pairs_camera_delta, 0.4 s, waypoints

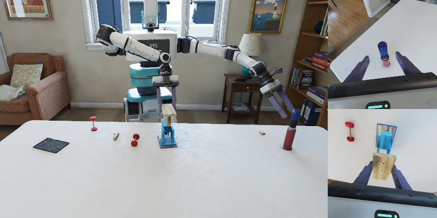R 18 1 1120, 8 99 -11, 99 -6 14, 60. L 607 16 1090, 49 85 -18, -73 29 -62, 89. Base. Camera 642, 0 -91 -40

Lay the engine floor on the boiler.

R: position x=-4 y=+36 z=+31 grip=-10 | L: position x=+0 y=+0 z=+0 | base forward=+0 left=+0 turn_left=+0.0
